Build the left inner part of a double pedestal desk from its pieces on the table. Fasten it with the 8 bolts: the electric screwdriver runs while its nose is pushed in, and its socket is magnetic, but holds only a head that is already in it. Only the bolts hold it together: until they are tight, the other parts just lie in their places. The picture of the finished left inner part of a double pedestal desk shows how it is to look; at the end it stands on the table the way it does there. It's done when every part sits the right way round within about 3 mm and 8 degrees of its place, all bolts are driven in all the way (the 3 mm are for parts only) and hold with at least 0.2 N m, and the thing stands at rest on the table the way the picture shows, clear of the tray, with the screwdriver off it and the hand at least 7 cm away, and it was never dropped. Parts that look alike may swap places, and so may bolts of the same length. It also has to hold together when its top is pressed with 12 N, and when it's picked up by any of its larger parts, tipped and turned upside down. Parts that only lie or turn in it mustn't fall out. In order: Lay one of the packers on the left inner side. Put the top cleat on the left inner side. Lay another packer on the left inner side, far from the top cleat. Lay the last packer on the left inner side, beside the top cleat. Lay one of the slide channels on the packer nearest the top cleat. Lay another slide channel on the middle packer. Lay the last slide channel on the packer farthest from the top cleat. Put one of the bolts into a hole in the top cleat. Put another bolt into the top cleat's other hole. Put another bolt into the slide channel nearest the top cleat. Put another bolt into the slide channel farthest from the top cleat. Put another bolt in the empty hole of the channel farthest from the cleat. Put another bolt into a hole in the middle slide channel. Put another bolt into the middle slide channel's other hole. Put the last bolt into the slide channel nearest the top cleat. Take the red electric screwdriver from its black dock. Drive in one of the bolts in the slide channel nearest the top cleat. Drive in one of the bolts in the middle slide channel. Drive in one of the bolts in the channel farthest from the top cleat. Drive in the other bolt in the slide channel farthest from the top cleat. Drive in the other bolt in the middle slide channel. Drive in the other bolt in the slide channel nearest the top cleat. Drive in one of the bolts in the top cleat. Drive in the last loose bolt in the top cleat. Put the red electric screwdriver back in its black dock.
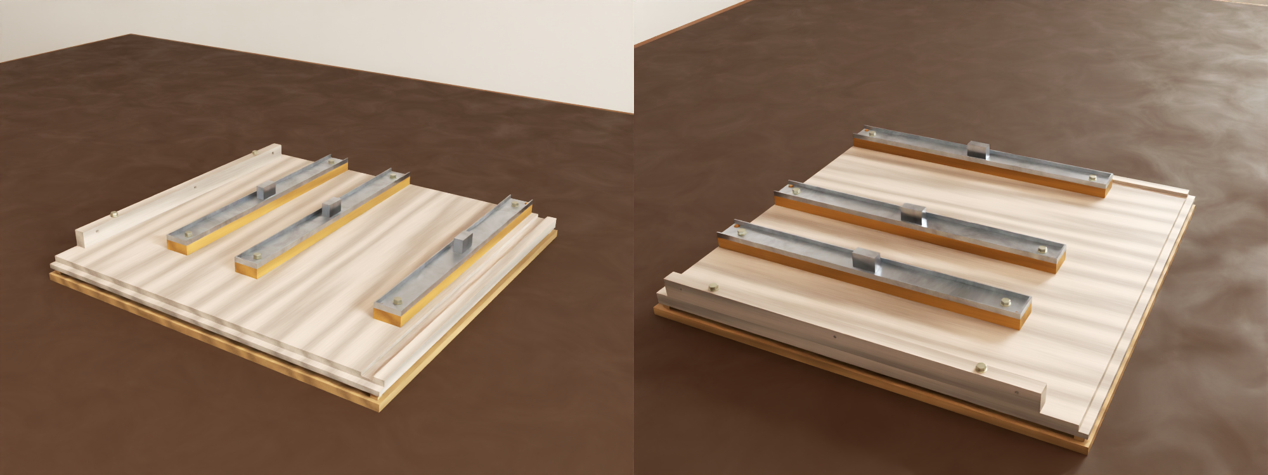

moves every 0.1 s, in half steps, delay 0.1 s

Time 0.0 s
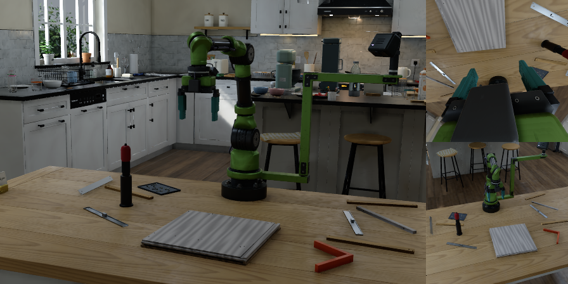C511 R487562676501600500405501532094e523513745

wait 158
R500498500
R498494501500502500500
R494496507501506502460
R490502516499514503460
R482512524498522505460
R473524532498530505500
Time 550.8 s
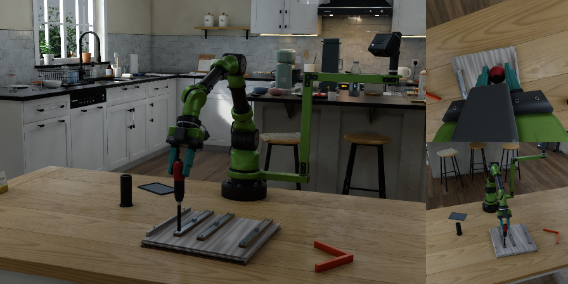C511 R475594630483590460408500540034e515521722

hold
hold
R500512500
hold
hold
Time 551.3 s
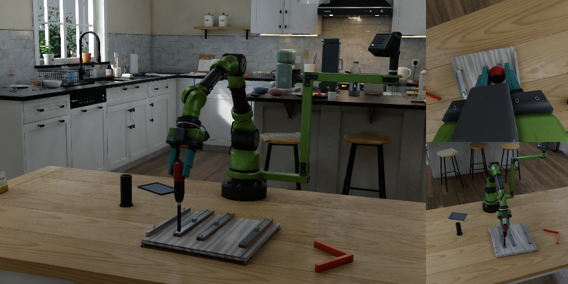C511 R475595630483590460408500540034e515521722

R500512500
hold
R500512500
hold
R500512500
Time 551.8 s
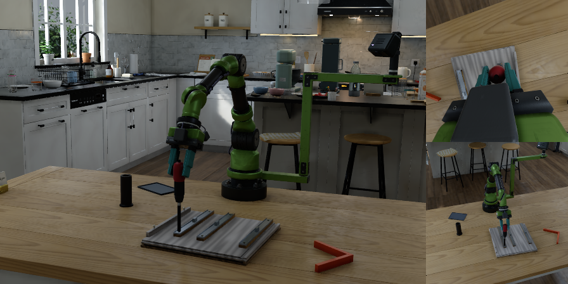C511 R475595630483590460408500540034e515521721

hold
R500514500
hold
hold
hold
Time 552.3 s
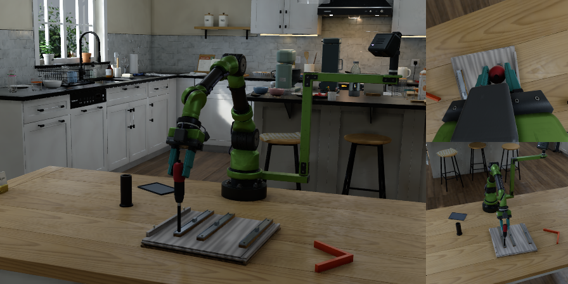C511 R475595630483590460408500540034e515521721

hold
hold
hold
hold
hold
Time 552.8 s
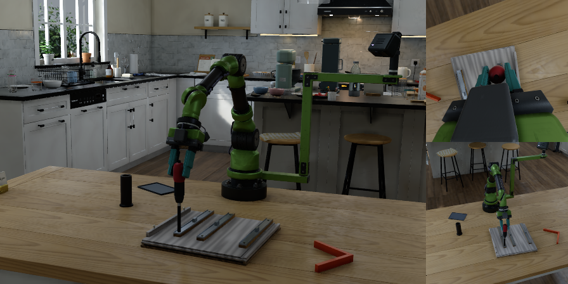C511 R475595630483590460408500540034e515522721

R500514500
hold
hold
hold
hold
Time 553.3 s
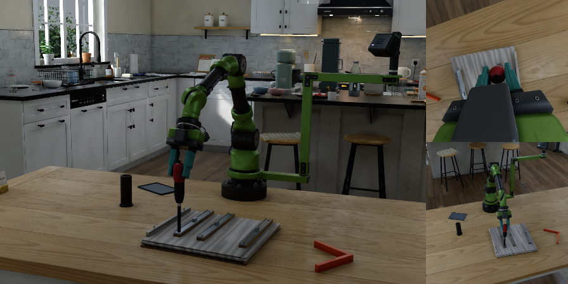C511 R475595630483590460408500539034e515522721

hold
hold
hold
hold
R500514500
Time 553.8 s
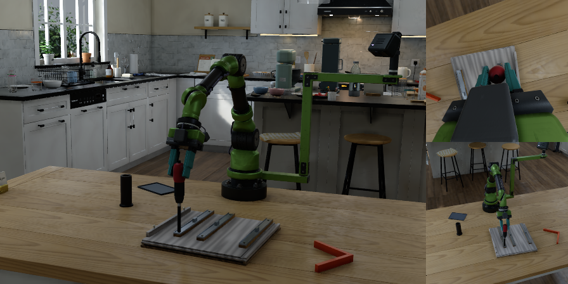C511 R475595630483590460408500540034e515522721

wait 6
R500512500
R500504500
R500494500
R500488500
R500486500
R500484500
